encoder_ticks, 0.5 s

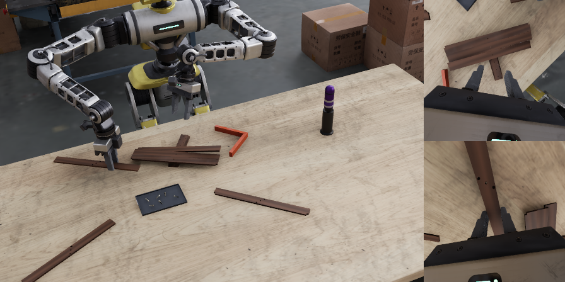R joints 97 61 -114 97 91 -71 -21, 446 -333 52, 0 0 -100, -83 56 0, 28. L joints 83 14 -82 104 76 -82 30, 396 -66 146, 16 -27 -95, -87 -50 0, 46. Torso joints 347. Base. Camera 1894 -436 1139, -77 24 -59, 35 93 -7
3149,2742,747,3148,3087,1236,1809,28,2989,2207,1117,3235,2911,1111,2384,46,347,0,0,2048

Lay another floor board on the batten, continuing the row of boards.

3169,2747,762,3155,3098,1204,1808,15,2990,2207,1117,3235,2911,1111,2385,46,347,0,0,2048
